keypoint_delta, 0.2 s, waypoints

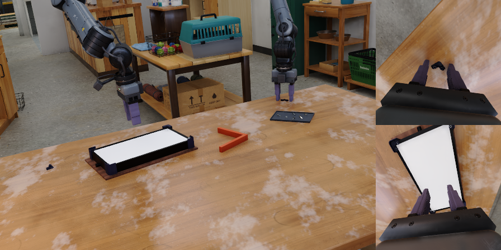R -220 452 1330, 5 100 3, -41 -1 91, 44. L 357 570 1769, 0 100 1, 89 1 -46, 46. Base. Camera 583, -3 35 94, 100 10 0

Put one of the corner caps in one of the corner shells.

R500500500500500500500500500 L499501500497499502505499498 B500500500
